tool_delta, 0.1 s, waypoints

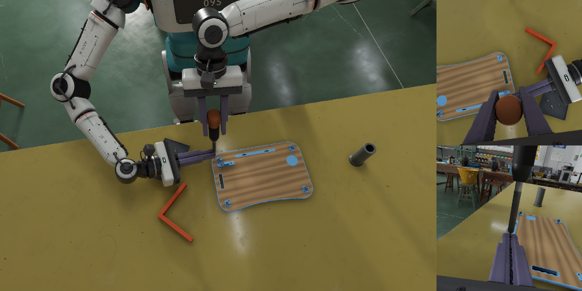R -21 800 359, 92 23 32, 33 0 -95, 1. L -8 623 349, 3 94 -34, -100 0 -9, 35. Base. Camera 871, 0 90 44, 100 0 0

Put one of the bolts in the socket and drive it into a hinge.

R500500500500500499499 L498500501501500498490 B500500500
